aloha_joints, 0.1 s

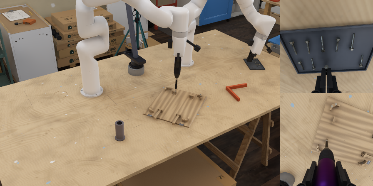R joints 6 2 47 119 -1 60 2, 342 45 209, -1 1 -100, 78 -63 -1, 35. L joints -23 22 -34 124 15 53 -12, 298 678 43, -14 -21 -97, 82 -57 1, 2. Camera 1516 -924 983, -71 45 -54, 53 85 0
[-0.396, 0.392, -0.595, 2.164, 0.269, 0.932, -0.215, 0.02, 0.113, 0.028, 0.815, 2.076, -0.010, 1.049, 0.040, 0.39]

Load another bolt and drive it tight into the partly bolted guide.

[-0.365, 0.277, -0.587, 2.223, 0.231, 0.962, -0.275, 0.00, 0.115, 0.033, 0.816, 2.084, -0.015, 1.037, 0.045, 0.01]
